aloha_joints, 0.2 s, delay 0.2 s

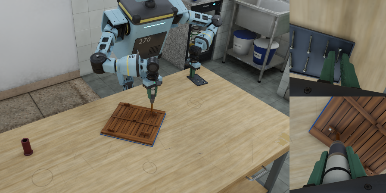R joints 88 48 -72 105 -104 94 53, 483 -246 162, 1 1 -100, 2 -100 -1, 31. L joints 77 71 -103 136 -132 69 -20, 255 295 20, 0 0 -100, -100 6 0, 12. Torso joints 457. Base. Camera 1628 -1096 1143, -67 47 -57, 56 83 3
[1.349, 1.244, -1.800, 2.374, -2.296, 1.206, -0.342, 0.11, 1.534, 0.833, -1.252, 1.826, -1.823, 1.644, 0.927, 0.28, 0.457, 0.000, 0.000, 0.000]

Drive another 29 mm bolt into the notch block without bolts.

[1.341, 1.233, -1.802, 2.361, -2.305, 1.200, -0.340, 0.11, 1.530, 0.832, -1.257, 1.823, -1.829, 1.644, 0.927, 0.01, 0.457, 0.000, 0.000, 0.000]
